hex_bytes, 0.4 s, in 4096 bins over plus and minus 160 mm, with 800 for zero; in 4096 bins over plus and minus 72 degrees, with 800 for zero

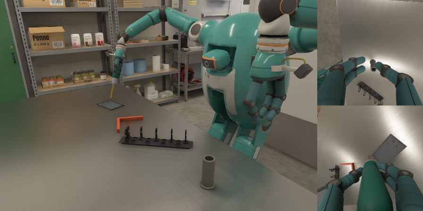R -255 310 1312, -18 87 -46, -7 45 89, 26, tips 0 -22 145, 12 22 146, -12 21 147. L 235 218 494, 0 100 0, -85 0 -52, 22, tips 0 20 145, 12 -19 147, -12 -18 146. Base. Camera 1259, -1 36 93, 100 2 0

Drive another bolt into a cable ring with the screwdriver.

7B08AB7ED8CB818B02E948007F4806800800800800800800800800800800800800D36800800800800800800800800800800800800
